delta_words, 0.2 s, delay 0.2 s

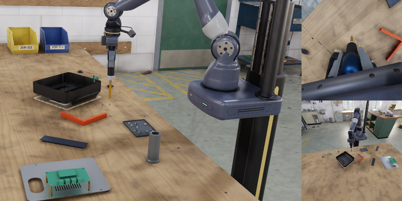R -133 468 1762, 0 100 0, 5 0 -100, 34. Base. Camera 664, 3 33 94, 100 -8 0

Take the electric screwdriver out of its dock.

R right 1 up 8 tipaway 0 close 34 B500500500
